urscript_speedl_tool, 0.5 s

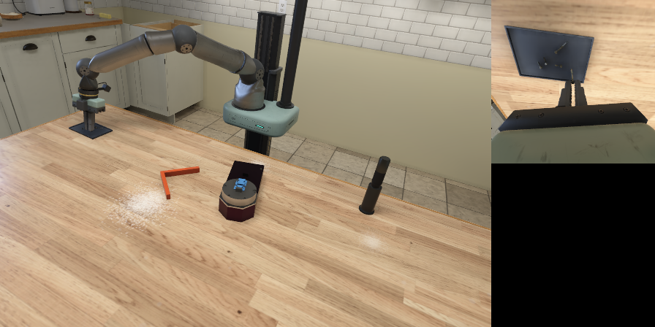R -567 574 1105, -10 99 -12, 94 6 -32, 6. Base. Camera 617, 4 53 85, 100 -8 0

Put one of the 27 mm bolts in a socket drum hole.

speedl(in_tool([-0.052, 0.144, -0.042, -0.07, -0.37, -0.19]), a=5)
rq_move(255)
set_base([0.000, 0.000, 0.000])
